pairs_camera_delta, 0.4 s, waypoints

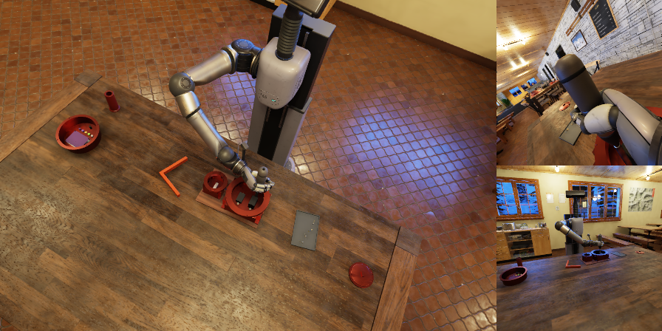R 86 64 1163, 96 15 22, -1 85 -53, 0, tips 14 43 100, 18 47 104, 4 43 102, -10 43 101. Base. Camera 1168, 10 -51 -85

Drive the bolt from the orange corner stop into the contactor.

position x=+0 y=-1 z=+0 rotation rx=-0.4 ry=-0.5 rz=-0.4 thumb thumb_x=+6 thumb_y=+14 thumb_z=-7 index index_x=-2 index_y=-21 index_z=-11 middle middle_x=+0 middle_y=-1 middle_z=-1 ring ring_x=+0 ring_y=-1 ring_z=+0 | base forward=+0 left=+0 turn_left=+0.0
